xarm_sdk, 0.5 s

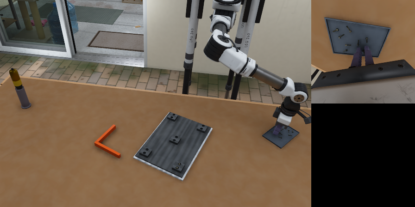R 666 280 782, -3 -9 -100, 94 -34 0, 11. Base. Camera 1622 -109 1671, -76 -13 -64, -17 98 1
arm.set_servo_cartesian([665.7, 279.8, 781.6, 179.8, 5.3, 70.3])
arm.set_gripper_position(85)
base.move(0.0, 0.0, 0.0)

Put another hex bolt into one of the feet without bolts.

arm.set_servo_cartesian([665.5, 279.6, 774.2, 179.8, 5.2, 70.3])
base.move(0.0, -0.1, 0.0)
